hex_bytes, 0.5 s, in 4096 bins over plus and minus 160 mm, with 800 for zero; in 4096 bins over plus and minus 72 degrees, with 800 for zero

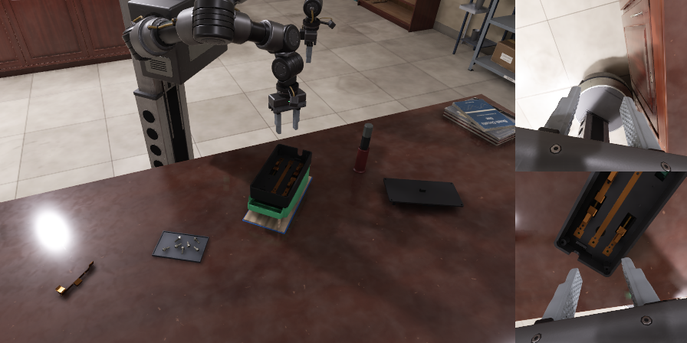R 96 699 1062, 3 100 -7, -92 1 -39, 50. L 214 671 1559, 0 100 0, -9 0 -100, 50. Base. Camera 922, 0 64 77, 100 0 0

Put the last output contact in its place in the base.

94CD6A93E7E98398DD8AD8008008008008008008C0800800800
